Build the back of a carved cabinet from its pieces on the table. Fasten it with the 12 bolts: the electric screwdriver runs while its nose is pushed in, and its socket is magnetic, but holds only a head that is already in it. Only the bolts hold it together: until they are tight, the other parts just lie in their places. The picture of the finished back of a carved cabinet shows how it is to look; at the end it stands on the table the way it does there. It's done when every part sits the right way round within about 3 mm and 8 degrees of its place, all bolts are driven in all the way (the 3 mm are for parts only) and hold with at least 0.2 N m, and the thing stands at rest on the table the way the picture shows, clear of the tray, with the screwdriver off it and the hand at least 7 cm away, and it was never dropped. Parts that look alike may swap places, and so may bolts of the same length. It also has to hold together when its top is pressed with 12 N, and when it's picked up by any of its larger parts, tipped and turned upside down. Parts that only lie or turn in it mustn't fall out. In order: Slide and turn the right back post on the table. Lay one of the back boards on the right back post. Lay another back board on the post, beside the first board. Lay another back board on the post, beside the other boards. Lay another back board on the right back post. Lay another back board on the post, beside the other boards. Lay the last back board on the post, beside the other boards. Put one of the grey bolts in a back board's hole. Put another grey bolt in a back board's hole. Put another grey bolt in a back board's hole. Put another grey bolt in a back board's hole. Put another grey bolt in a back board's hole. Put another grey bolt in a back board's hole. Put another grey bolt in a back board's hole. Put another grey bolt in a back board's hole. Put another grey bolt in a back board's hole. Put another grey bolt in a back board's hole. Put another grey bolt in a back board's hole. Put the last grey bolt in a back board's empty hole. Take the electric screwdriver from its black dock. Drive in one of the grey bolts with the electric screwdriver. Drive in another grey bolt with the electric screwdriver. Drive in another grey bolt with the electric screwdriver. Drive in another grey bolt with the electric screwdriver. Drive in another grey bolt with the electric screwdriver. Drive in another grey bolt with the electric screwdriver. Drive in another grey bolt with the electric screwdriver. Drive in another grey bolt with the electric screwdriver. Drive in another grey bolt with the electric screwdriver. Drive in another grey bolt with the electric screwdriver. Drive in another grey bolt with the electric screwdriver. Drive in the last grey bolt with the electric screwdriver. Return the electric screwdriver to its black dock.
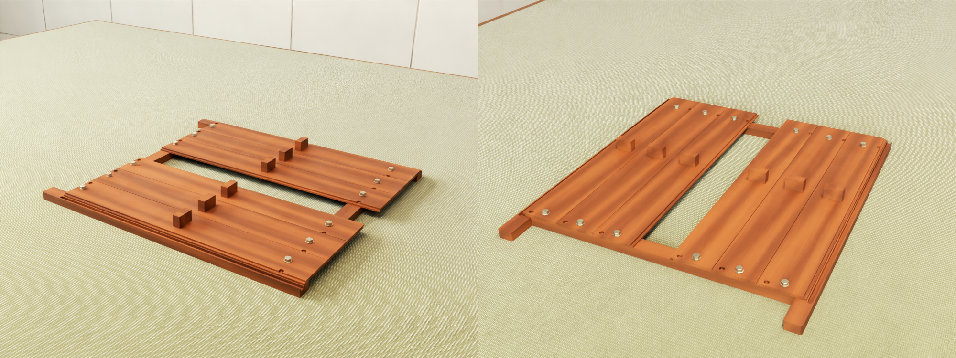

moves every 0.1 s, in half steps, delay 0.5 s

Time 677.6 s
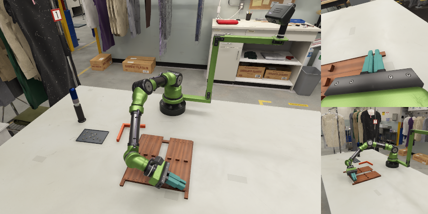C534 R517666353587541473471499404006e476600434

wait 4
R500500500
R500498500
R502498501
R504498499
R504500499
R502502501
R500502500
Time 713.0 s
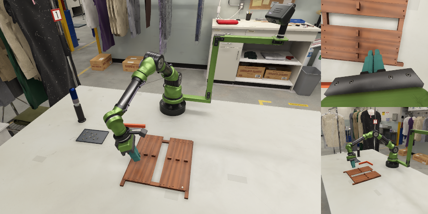C534 R472660382528596502511499401006e489571442

R561512464487456514500
R539522480491474508500
R518526491494488504500
R503518497
R503508499
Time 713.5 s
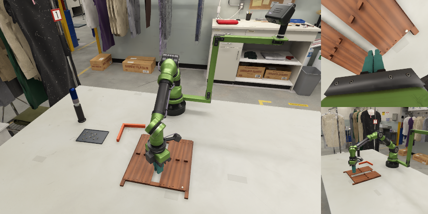C534 R495660367501600500566499425006e507572437

hold
hold
hold
hold
hold
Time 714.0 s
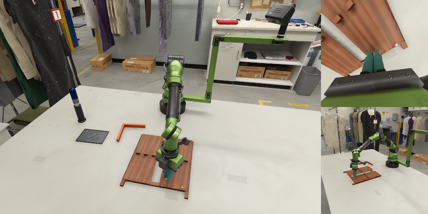C534 R502665363495600493578499437006e512573435

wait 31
R505502498
R517506489
R524510485
R524510485
R521510488
R517510489
R511510493
R503508497
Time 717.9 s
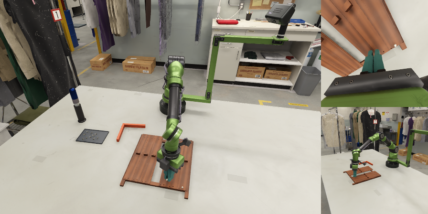C534 R503666362496600494578499437006e513574435

R500506500
R500506500
hold
hold
hold
